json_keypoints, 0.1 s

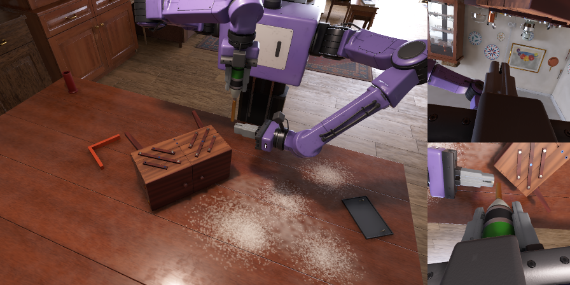R 423 3 381, 1 0 -100, 26 -97 1, 37. L 426 26 229, -10 -98 -14, 99 -10 0, 2. Base. Camera 1066 182 785, -68 -25 -69, -38 93 3
{"right": {"points": [421.8, 3.5, 500.7, 415.9, 30.5, 380.5, 430.8, -24.2, 380.9]}, "left": {"points": [438.0, 144.5, 245.9, 436.5, 25.2, 229.1, 414.7, 27.5, 229.1]}, "base": [0.0, 0.0, 0.000]}

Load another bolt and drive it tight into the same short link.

{"right": {"points": [421.6, 3.6, 501.8, 416.9, 25.9, 381.6, 429.3, -19.5, 381.9]}, "left": {"points": [438.1, 140.9, 246.0, 435.6, 21.7, 229.0, 415.7, 23.9, 229.0]}}
